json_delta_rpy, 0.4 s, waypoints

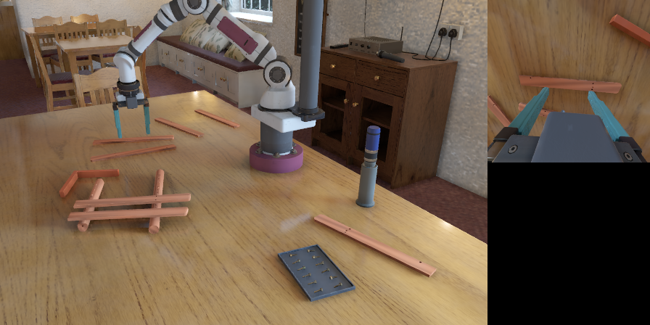R 373 -287 80, -1 -9 -100, 99 -11 0, 79. Camera 664 1038 550, -43 -81 -41, -88 47 -1

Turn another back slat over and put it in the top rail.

{"arm": {"position": {"x": -24.7, "y": 1.6, "z": -6.2}, "rotation": {"roll": 3.7, "pitch": -3.5, "yaw": -13.0}, "grip": 0.61}}
